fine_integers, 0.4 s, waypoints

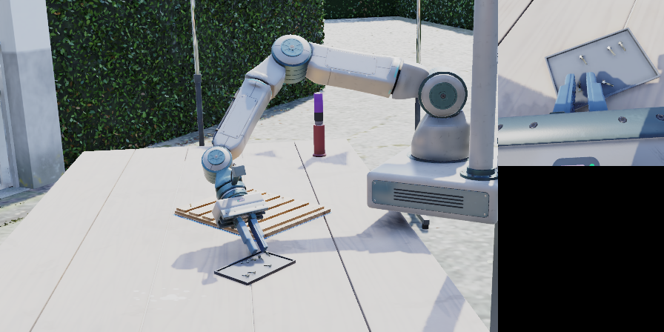R 295 510 31, -67 37 -65, 48 87 0, 14. Base. Camera -453 1706 574, 52 -82 -25, -85 -53 -4
29530,50993,3126,-5741,-22123,-2624,1403,0,0,0

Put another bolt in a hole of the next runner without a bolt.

29451,50601,2728,-5524,-22167,-2519,890,0,1,3
